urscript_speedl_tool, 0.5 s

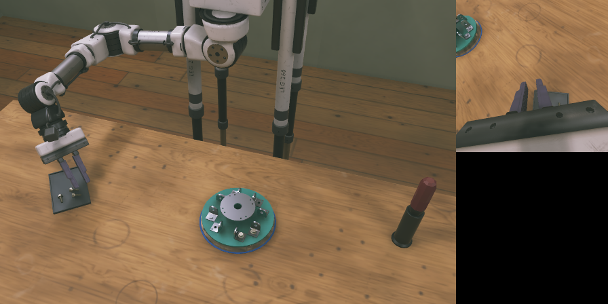R -376 776 695, 38 79 -48, -79 0 -62, 19. Base. Camera 869, -1 70 71, 100 1 0

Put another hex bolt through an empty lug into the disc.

speedl(in_tool([-0.118, 0.093, -0.049, -0.22, 0.41, 0.23]), a=5)
rq_move(212)
set_base([0.000, 0.000, 0.000])
